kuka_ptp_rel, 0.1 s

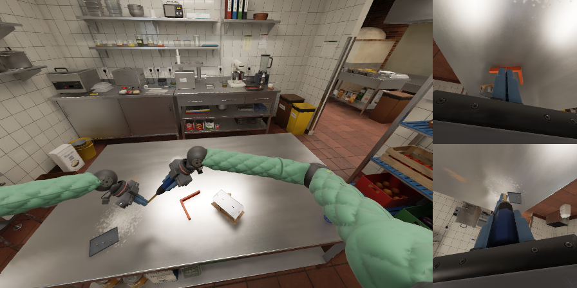R joints 60 30 -74 119 72 -57 138, 596 155 1012, 0 70 -71, -83 -40 -39, 32. L joints 82 70 -109 120 99 -46 130, 596 284 898, 0 -51 -86, 100 0 0, 1. Torso joints 760. Camera 151 -7 1536, 81 -11 -58, -13 -99 0

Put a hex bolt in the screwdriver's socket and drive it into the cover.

R: PTP_REL {A1 0.01, A2 0.07, A3 0.08, A4 -0.01, A5 0.43, A6 -0.04, A7 0.08}
R: GRIP(22.4)
L: GRIP(0.5)
